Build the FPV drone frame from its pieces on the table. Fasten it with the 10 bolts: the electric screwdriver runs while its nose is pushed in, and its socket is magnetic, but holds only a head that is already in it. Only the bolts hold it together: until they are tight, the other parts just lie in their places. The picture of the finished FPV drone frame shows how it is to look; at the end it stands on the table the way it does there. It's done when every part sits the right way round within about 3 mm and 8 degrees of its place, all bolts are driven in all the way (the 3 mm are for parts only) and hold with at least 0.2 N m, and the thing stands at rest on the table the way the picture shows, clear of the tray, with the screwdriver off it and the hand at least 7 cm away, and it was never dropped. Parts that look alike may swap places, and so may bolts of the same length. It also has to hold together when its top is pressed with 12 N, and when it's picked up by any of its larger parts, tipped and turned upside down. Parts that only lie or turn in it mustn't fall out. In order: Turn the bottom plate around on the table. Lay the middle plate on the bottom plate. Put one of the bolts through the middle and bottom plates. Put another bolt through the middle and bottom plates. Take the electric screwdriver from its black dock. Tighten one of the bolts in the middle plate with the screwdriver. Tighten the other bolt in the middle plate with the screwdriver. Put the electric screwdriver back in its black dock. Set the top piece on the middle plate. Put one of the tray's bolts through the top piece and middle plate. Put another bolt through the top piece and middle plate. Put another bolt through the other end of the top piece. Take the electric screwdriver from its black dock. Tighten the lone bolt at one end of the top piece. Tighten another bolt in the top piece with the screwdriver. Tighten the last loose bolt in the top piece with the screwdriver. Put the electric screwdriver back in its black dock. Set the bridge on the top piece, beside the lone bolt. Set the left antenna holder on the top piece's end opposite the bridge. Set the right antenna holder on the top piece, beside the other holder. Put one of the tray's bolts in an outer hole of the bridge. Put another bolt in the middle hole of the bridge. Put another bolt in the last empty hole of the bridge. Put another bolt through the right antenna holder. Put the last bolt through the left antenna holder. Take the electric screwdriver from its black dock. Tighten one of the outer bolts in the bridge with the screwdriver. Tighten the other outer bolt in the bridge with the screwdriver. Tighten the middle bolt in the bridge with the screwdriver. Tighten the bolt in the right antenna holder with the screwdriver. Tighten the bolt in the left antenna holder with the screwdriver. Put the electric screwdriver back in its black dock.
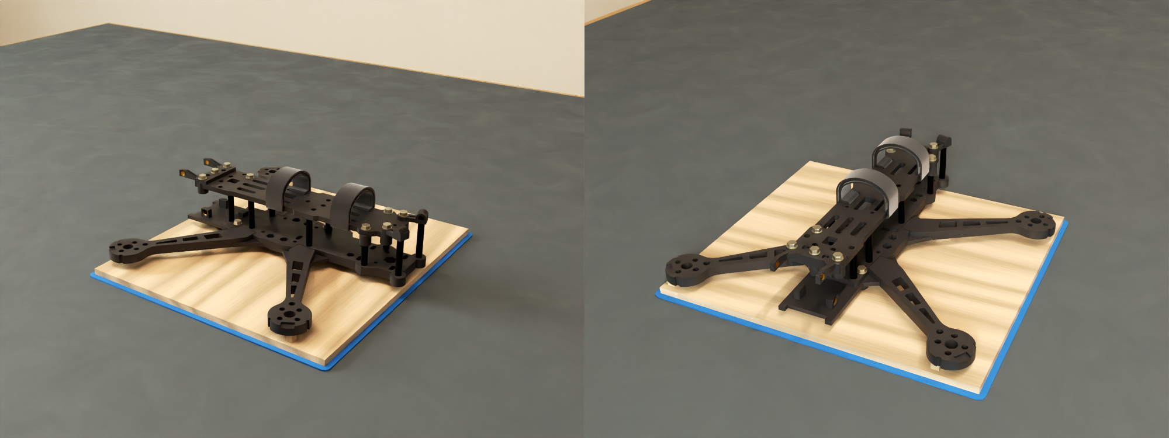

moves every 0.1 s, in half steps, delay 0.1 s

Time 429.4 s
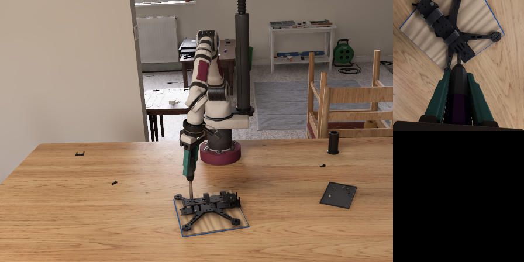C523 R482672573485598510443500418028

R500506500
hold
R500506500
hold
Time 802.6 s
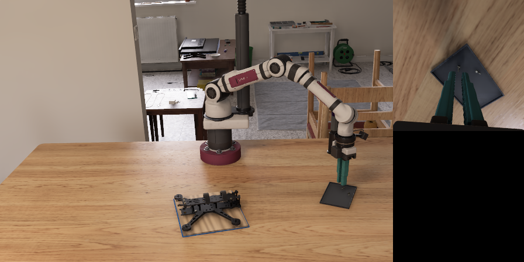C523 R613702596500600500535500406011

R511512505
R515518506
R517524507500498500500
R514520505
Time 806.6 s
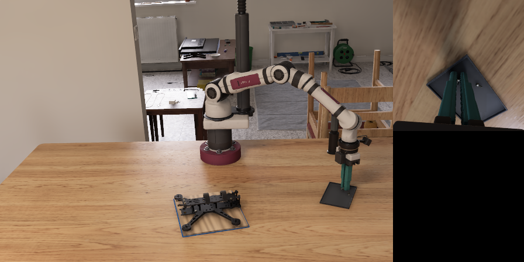C523 R617708597500600500535500406006

R497478498499496502500
R488468492499488504500
R473464482499476509500
R456464473497462515500
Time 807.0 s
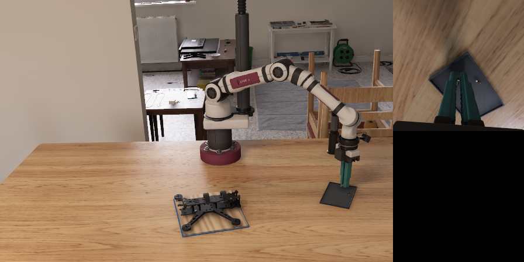C523 R615703596498600500541501409006

R439468466499446523500
R420480461501432530500
R411486457505426535500
R408488457510426538500
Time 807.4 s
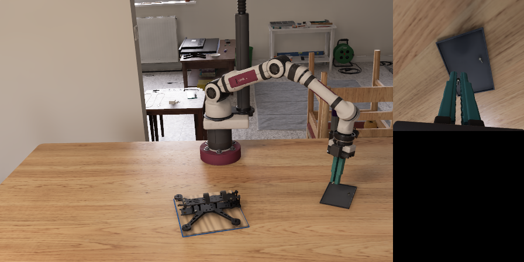C523 R601697589483598496574510434006

R404488459516426540500
R403488461521428543500
R404488464526430544500
R405486469532434546500
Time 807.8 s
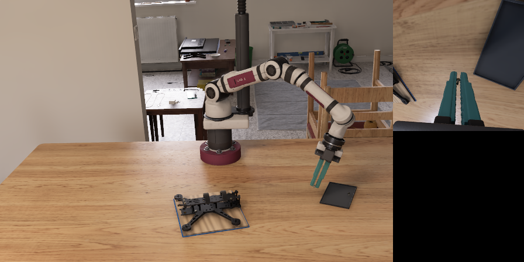C523 R583695582462592493591535476006

R403488473536438546500
R402488477542440545500
R400488480546444546500
R401488482551448546500
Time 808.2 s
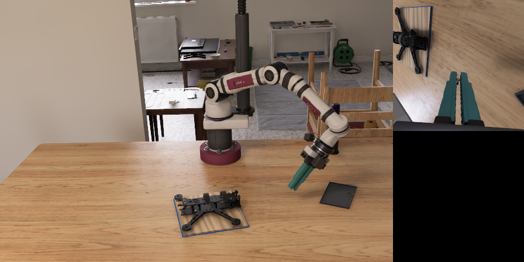C523 R560692576437577493571561535006

R402488484556454545500
R403490490561458546500
R405490494565464544500
R407488498569468542500
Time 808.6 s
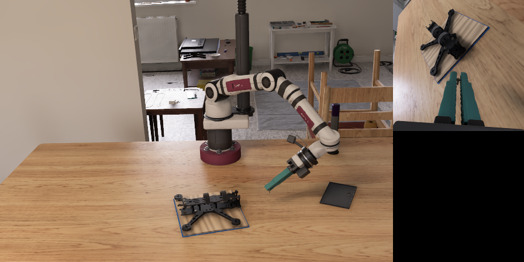C523 R540690573417556497533553578006

R412490498568474539500
R421496499563482535500
R437504501553488529500
R456510501538492519500
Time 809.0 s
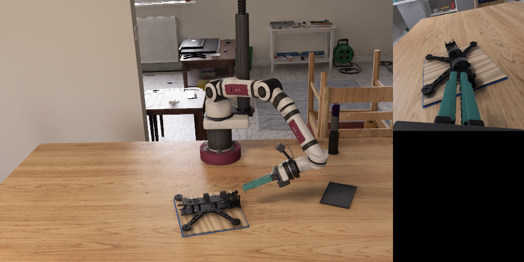C523 R522689573406533504510515598006

R473512501524494511500
R489512502
R497508501
hold
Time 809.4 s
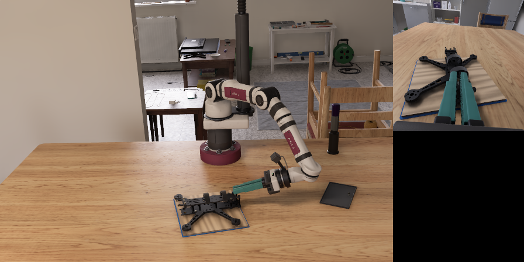C523 R517691573404526506506501600006

hold
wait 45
R500502500
R501504498499500504500
R499504497
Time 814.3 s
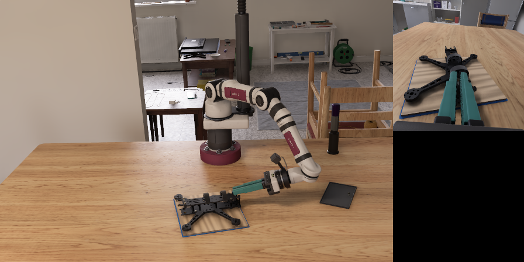C523 R517691573404526505506501600006

R498504499499500504500
R500504500499500502500
R500504500
R500504500
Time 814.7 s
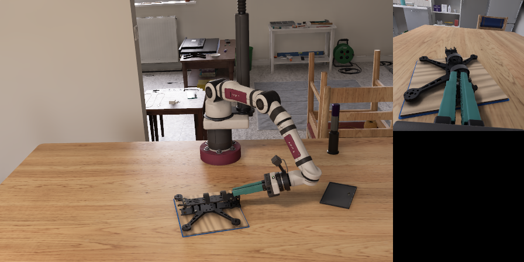C523 R517692573403523506506502600006

hold
hold
hold
hold
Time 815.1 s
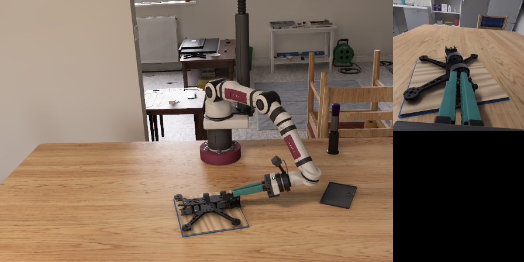C523 R517693573403524505506502600006

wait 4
R500502500
R500504500
R500504500
R500504500500500500514
R500502500500500500504
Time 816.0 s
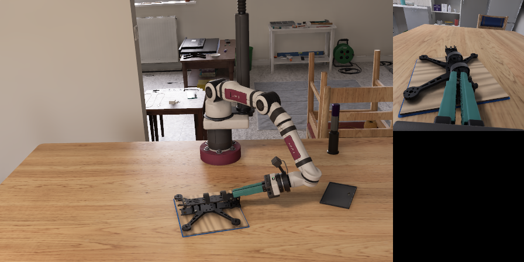C523 R517694573403524506506502600006

R500498500
R500494500
R503486499
R506478499
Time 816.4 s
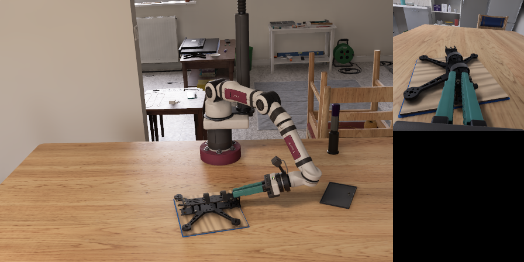C523 R517693573403524505506502600010

R507476500
R506480502
R504486501
hold
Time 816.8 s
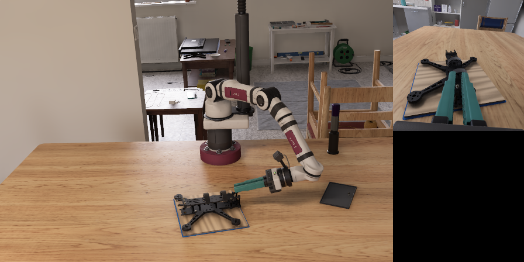C523 R519688573403524505506502600010

hold
hold
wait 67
R503496499501500498500
R510494500501500496500
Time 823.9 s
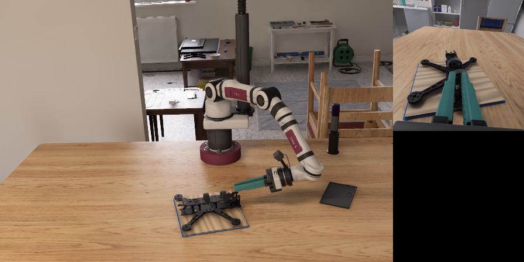C523 R519688573403524506506502600010

R526494498497498491500
R542494495492498483504
R565498493492498473500
R582504493492496466500
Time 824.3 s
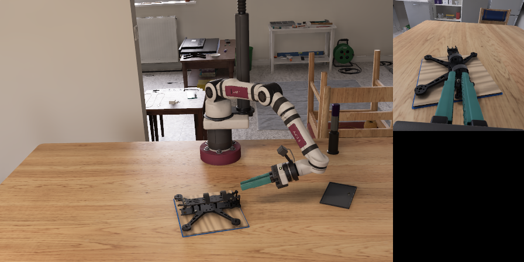C523 R528687572407536503505505600014

R593508495491496460500
R600510498490496457500
R604510500493496457500
R603510502493498457500
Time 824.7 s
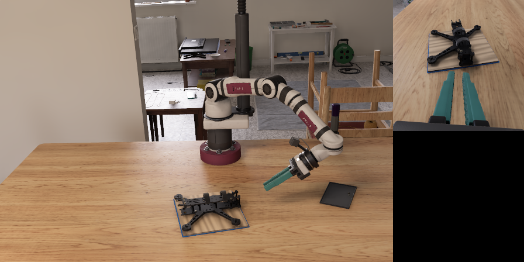C523 R548688571421561497504510599014

R603510505495498458500
R601510508498498457500
R601512511498500457500
R601512515499500458505
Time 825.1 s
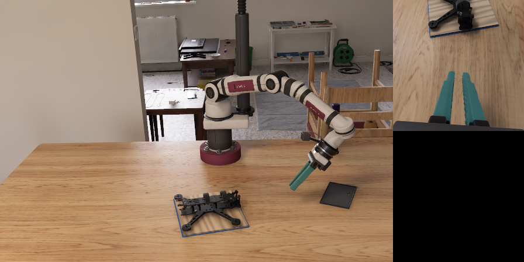C523 R570690573442581494507512599014

R601512518501500460500
R602510521501502460503
R601512525501502462500
R600512527503502463500
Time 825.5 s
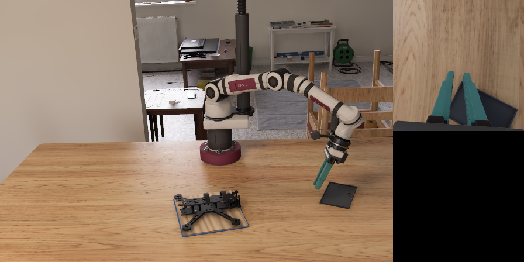C523 R591693577466594494510509599017

R597510527504504462500
R595510531506504463500
R586516529507504468500
R574524526505504475504
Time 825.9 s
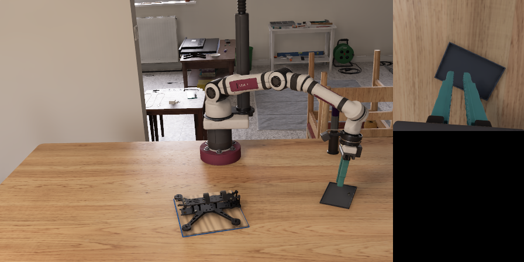C523 R611695584489599498514503599017

R554528520503504481500
R534528514503502485500
R517524507501500491497
R506520502501500496500
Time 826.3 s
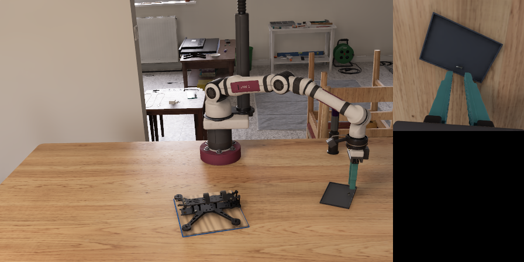C523 R618700587499600500516500599021

hold
R500504500
hold
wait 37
R498504499
